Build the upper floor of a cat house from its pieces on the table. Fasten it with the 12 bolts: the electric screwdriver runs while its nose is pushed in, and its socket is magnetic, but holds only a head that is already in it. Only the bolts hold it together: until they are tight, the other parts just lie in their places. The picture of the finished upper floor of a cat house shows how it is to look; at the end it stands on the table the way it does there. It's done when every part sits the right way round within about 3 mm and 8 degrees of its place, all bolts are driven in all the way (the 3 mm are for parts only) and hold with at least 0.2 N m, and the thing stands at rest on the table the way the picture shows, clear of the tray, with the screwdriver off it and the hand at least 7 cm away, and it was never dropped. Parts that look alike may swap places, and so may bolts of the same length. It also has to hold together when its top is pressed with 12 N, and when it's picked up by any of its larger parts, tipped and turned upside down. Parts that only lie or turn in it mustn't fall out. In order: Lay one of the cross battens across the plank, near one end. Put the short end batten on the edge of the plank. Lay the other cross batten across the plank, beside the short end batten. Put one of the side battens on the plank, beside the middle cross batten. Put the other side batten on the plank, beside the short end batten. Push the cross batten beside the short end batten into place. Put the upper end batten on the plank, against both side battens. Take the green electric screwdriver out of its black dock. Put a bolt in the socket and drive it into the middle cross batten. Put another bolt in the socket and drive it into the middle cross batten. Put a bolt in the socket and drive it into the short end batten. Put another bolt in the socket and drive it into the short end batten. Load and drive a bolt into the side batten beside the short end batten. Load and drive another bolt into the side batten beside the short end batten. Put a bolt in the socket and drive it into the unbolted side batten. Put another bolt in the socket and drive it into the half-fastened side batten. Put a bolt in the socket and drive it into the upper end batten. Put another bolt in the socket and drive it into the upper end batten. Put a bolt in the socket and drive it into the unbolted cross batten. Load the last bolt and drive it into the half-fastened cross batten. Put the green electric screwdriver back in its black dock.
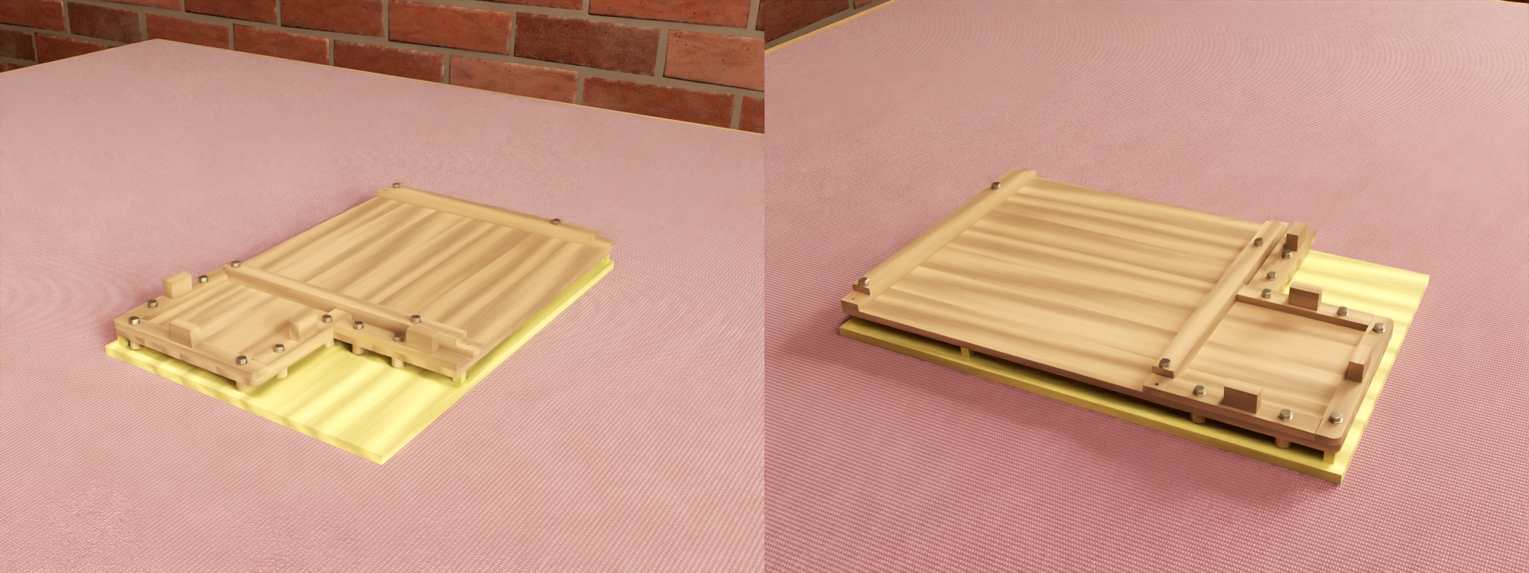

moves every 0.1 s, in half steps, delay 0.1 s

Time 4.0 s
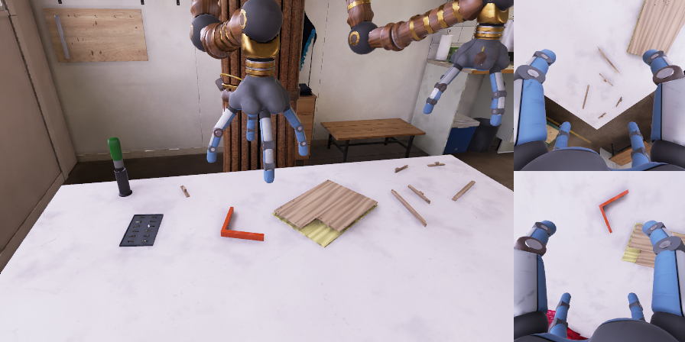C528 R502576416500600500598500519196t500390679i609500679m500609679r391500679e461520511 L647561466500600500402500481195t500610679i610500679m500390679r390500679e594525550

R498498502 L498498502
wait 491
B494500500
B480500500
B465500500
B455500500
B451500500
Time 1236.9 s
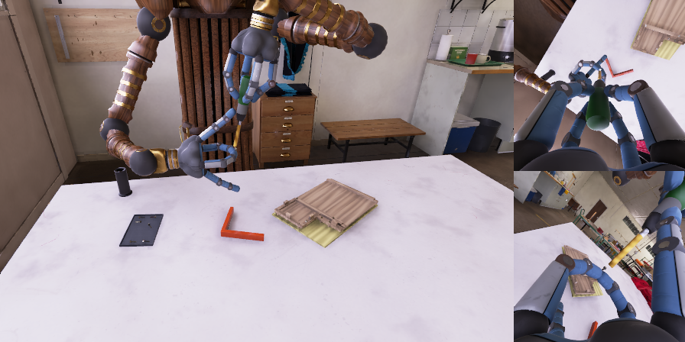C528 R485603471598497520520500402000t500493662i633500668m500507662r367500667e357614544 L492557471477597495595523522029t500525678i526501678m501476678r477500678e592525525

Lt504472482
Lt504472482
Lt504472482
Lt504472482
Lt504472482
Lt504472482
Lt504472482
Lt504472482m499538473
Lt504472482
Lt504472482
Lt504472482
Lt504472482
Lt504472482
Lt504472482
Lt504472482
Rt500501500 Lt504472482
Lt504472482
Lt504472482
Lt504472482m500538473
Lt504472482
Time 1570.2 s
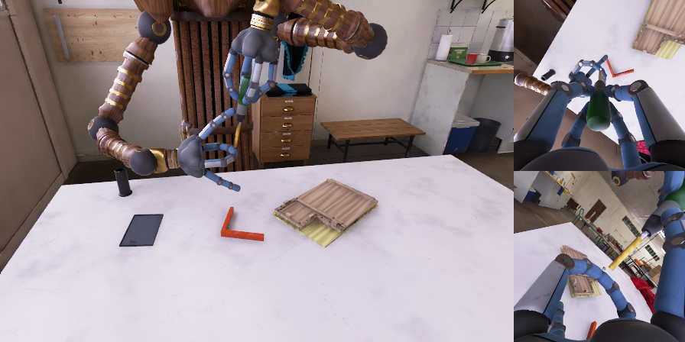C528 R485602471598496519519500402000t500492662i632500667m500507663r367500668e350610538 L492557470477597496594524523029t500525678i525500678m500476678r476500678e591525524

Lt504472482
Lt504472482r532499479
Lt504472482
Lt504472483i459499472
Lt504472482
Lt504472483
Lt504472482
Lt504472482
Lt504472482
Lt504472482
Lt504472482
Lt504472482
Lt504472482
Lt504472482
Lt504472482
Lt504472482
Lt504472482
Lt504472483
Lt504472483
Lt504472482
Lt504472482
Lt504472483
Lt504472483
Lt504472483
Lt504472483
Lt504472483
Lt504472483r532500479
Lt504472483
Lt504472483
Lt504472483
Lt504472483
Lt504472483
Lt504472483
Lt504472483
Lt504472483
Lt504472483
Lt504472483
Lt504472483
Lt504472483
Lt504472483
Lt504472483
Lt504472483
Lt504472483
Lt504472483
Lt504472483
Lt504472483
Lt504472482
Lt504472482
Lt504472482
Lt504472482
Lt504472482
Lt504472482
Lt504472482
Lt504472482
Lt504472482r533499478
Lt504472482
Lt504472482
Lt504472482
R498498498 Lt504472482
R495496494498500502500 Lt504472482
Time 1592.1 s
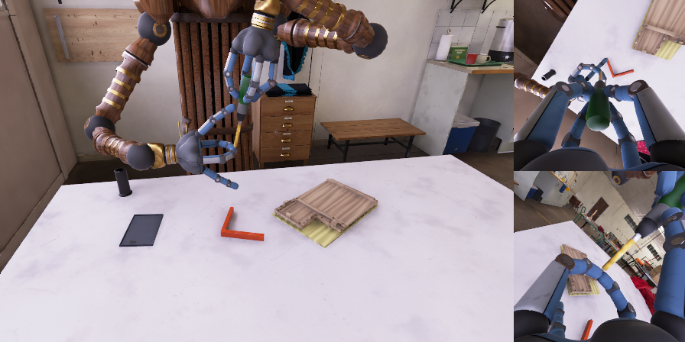C528 R485599469598499519519499402000t500492663i633500667m500507663r368500668e348609535 L492556471477597496594524523029t500525678i525500678m500476678r476500678e592525525

Lt504473484
R502496504 L500496504502482500500t504473483
L500496504508456501500t504473483
L500496504515434504500t504473483e504490504
L500496502517420504500t504473484
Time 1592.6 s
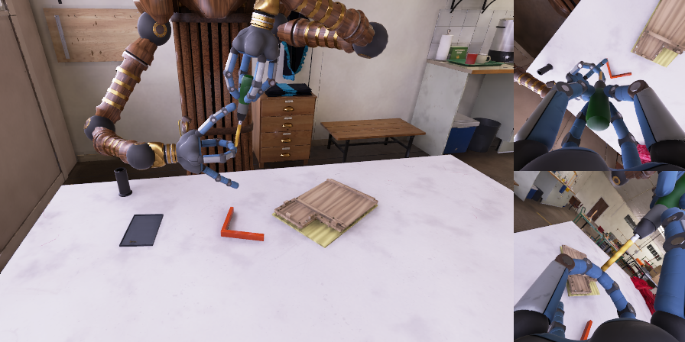C528 R485598469598499519519499402000t500492662i633500667m500507663r368500668e348609535 L492556471477597496591523533029t500525678i525500678m500476678r476500678e592524525

L500496504517414504500t504473483i459498471
L498498504517412506500t504473483e504486504
R502500502e501492492 L500498504519412506500t504473483
L500498502519414504500t504473483e500482502
Re501502492 L498498500517416504500t504473483i458499471
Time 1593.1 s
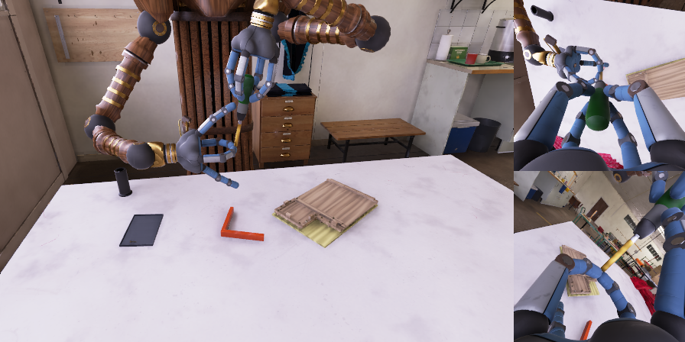C528 R485598469598499519519499402000t500492662i633500667m500507662r368500668e348608534 L492556471477597493530514594029t500525678i525500678m500476678r476500678e594519526

R500494502m500498499 L498494502515430504500t504473483
L501496506509454505500t504473483
L502500504498508502500t504473483i459498471
L502496502488560497500t504473483
L500498500481584496500t504473483
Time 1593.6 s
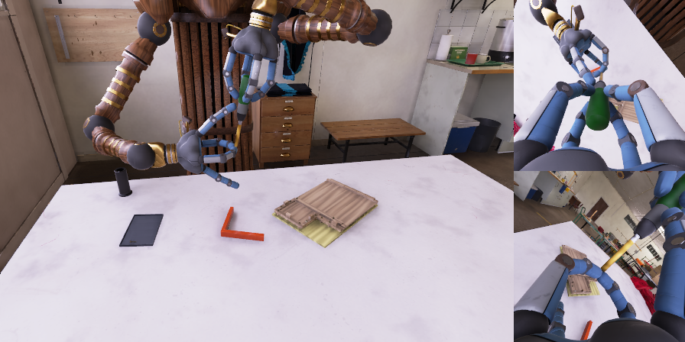C528 R485598469598499519519499402000t500492662i633500667m500507663r368500668e348608534 L492556471479597492480504598029t500525678i525500678m501476678r476500678e594515527

R500498502 L500498500481588496500t504473483e495522494
R500498502 L498496502482588498500t504473483
R500498502 L498496504482588498500t504473483
L500498504481588496500t504473483i458499470e493516493
L500496502479586496500t504473483
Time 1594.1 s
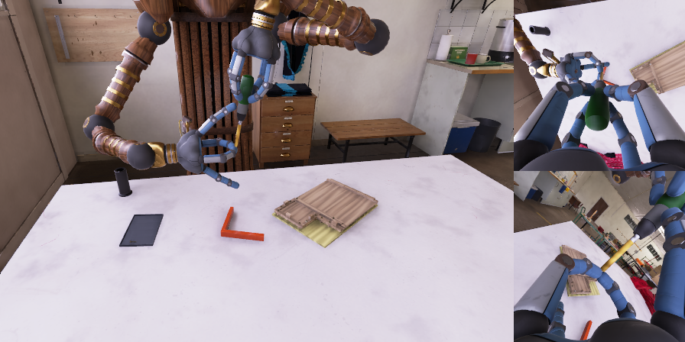C528 R485598469598499519519499402000t500492663i633500667m500507663r368500668e348607534 L492556471476597495563520575029t500525678i525500678m501476678r476500678e593523526

L500494502481586496500t504473483i459498471
R498498504 L500494502483580496500t504474484i459498472e491508493
R498500502e506494499 L500498502494522499500t504474483
R500498502 L500498504506462501500t504473483i459498471
L500498504504474502500t504473483
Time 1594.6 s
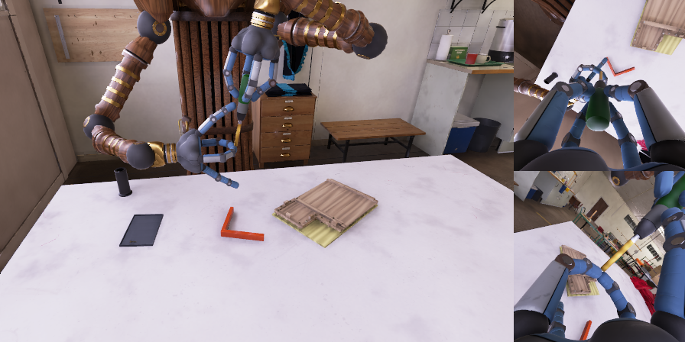C528 R485598469598499519519499402000t500492663i633500667m500507663r368500668e348607534 L492556470477597496595524520029t500525678i525500678m501476678r476500678e591525524

R500494502 L500494502496514500500t504474483e498496498
L500498504496520500500t504474484
L500496504498508500500t504474484
Lt504474484
Lt504474484m499540471
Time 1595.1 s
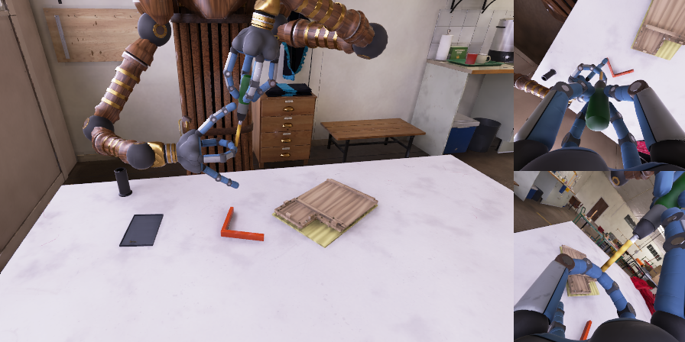C528 R485598469598499519519499402000t500492663i633500667m500507663r368500668e347608534 L492556471476597496594524523029t500525678i525500678m501476678r476500678e592524525

L500498502t504474484
Lt504474484
R498502502 Lt504474484i458499471
R498506502 Lt504474484
R498508504 Lt504474484
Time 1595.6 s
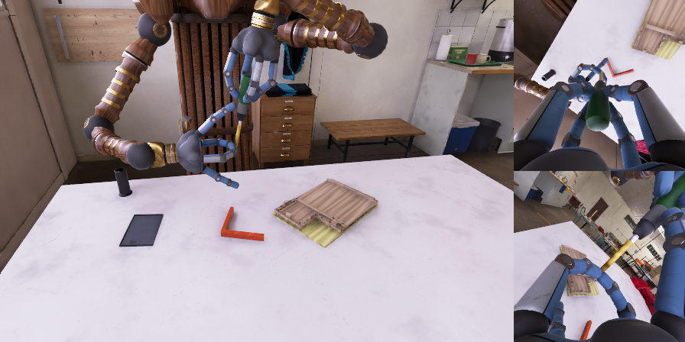C528 R485598469598499519519499402000t500492663i633500667m500507663r368500668e347608534 L492556471477597496595524522029t500525678i525500678m500476678r476500678e592524525

R498508504 Lt504474484i459499472
Lt504474484
R500500502 Lt504474484m500540471
R500500502 Lt504474484
Lt504474484
Lt504474484
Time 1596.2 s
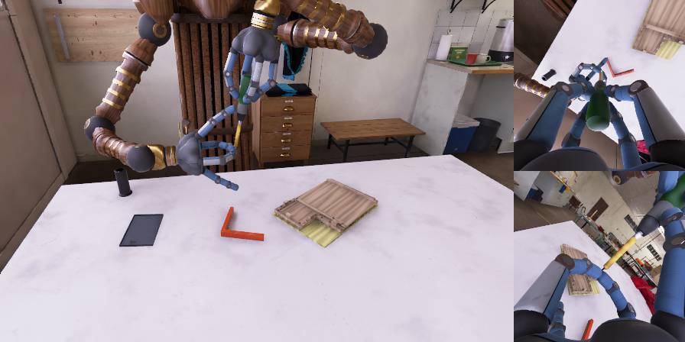C528 R485600469598499519519499402000t500492663i633500667m500507663r368500668e348609535 L492556471476597496594524523029t500525678i525500678m500476678r476500678e592525525

Lt504474484
Lt504474484
Lt504474484
Lt504474484
Lt504474484
Lt503474484
Lt503474484
Lt503474484
Lt503474484
Lt503474484
Rm500498498 Lt503474484
Lt503474484
Lt503474484
Lt503474484
Lt503474484
Lt503474484
Lt503474484
Lt503474484
Lt503474484
Lt503474484
Lt503474484
Lt503474484
Lt503474484
Lt503474484
Lt503474484i459499471
Lt503474484
Lt503474484
Lt503474484
Lt503474484
Lt503474484
Lt503474484
Lt503474484
Lt503474484
Lt503474484r534498477
Lt503474484
Lt503474484
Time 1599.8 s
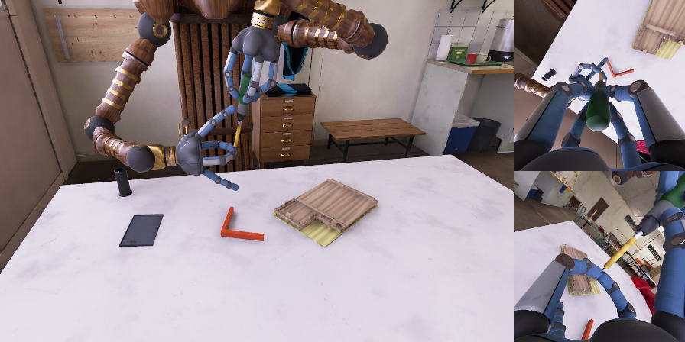C528 R485600469598499519519499402000t500492663i633500667m500507663r368500668e348609535 L492556471476597496594524523029t500525678i525500678m500476678r476500678e592525525

Lt503474484i459499472
Lt503474484
Lt503474484
Lt503474484
Lt503474485
Lt503474485
Lt503474484
Lt503474484
Lt503474484
Lt503474484
Lt503474484
Lt503474484
Lt503474484
Lt503474484
Lt503474484
Lt503474484
Lt503474484
Lt503474484
Lt503474484
Lt503474484
Lt503474484r534499478
Lt503474484
Lt503474484i459499471
Lt503474484r534499477
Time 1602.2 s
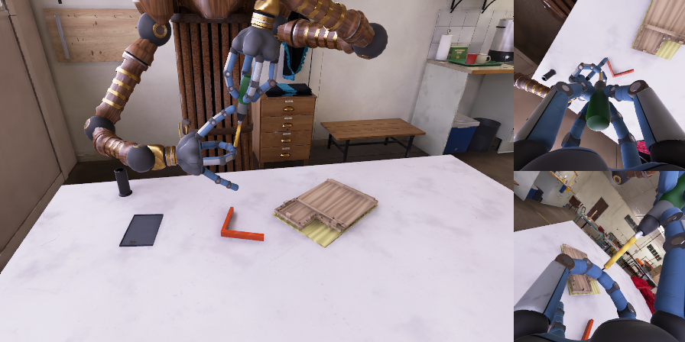C528 R485600469598499519519499402000t500492662i633500667m500507662r368500668e348609535 L492556471476597496594524523029t500525678i525500678m500476678r476500678e592525525

Lt503474484
Lt503474484
Lt503474484
Lt503474484
Lt503474484
Lt503474484
Lt503474484
Lt503474484
Lt503474484
Lt503474484
Lt503474484
Lt503474484
Lt503474484
Lt503474484
Lt503474484
Lt503474484
Lt503474484
Lt503474484m500540471
Lt503474484
Lt503474484
Lt503474484
Lt503474484
Lt503474484
Lt503474484
Rm500498499 Lt503474484
Rm500499500 Lt503474484
Rt500499500m500501500 Lt503474484
Lt503474484
Rt500498500m500502500 Lt503474484
Rt500497500m500503500 Lt503474484
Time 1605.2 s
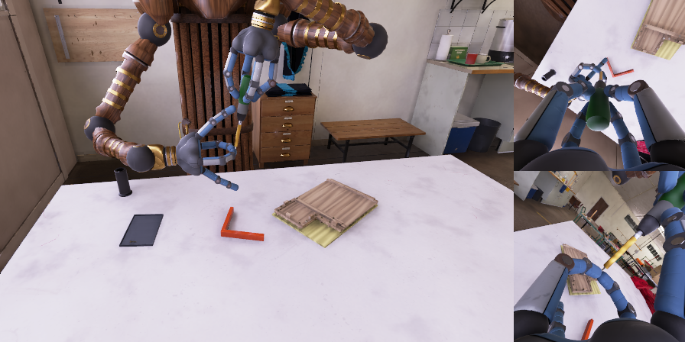C528 R485600469598499519519499402000t500491662i633500667m500508662r368500668e348609535 L492556471477597496595524523029t500525678i525500678m500476678r476500678e592524525

Rt500497500m500503500 Lt503474484
Lt503474484
Lt503474484
Ri506500496m500501500r494500495 Lt503474484
R498498502i509500494r490500493 Lt503474484
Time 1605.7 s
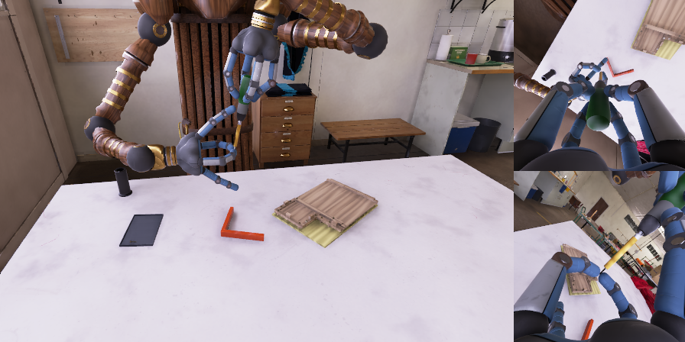C528 R485600469598499519519499402004t500488663i633500667m500511662r367500668e348609535 L492556471476597496594524523029t500525678i525500678m500476678r476500678e592525525

R494498501i509500494r490500492 Lt503474484
R490498501i507500494r493500494 Lt503474484
R480498498i504500496r497500497 Lt503474484
R467498495i503500497 Lt503474484
R459498490494498503500e484484498 Lt503474484
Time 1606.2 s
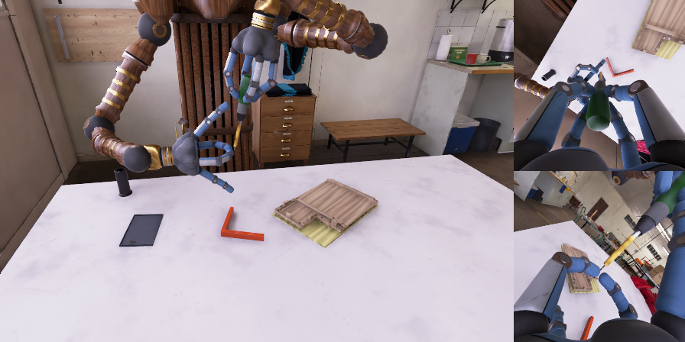C528 R482600469598499519519499402004t500488662i643500659m500512662r360500662e347609536 L492556471476597496594524523029t500525678i525500678m500476678r476500678e592525525

R453500489484496504500 L500498504t503474484
R452506485471492507500r495500496 L513504511500500498500t503474484
R456512481457488513500i501500500e480464462 L530510517t503474484
R464514480445486516500 L549518525500500496500t503474484
R468518479437484517500e483458456 L564528531502500496500t503473484
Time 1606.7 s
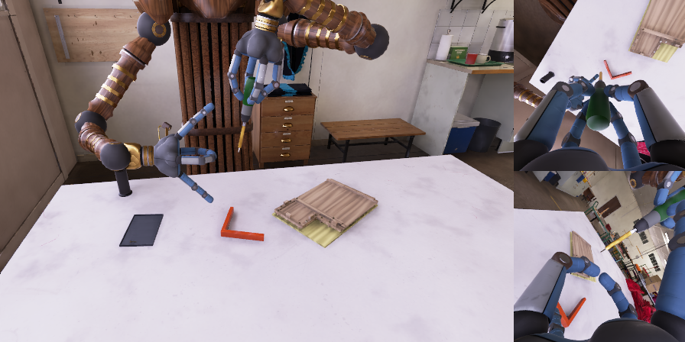C528 R468602464596512524527474407004t500488662i646500657m500512662r355500658e341603533 L497559473478597496595523522029t500525678i525500678m500476678r476500678e594526527

R470520479435482517500 L570530537502500496500t503473483
R470518479435480517500e484456460 L574532538501500494500t503474483e546520555
R472518481437476517500 L574534538501500494500t503474483e553486565
R472518479439470517500e493452454 L576536538501500494500t503474483e552478569
R471518477441468516500 L579534540501500492500t503474484
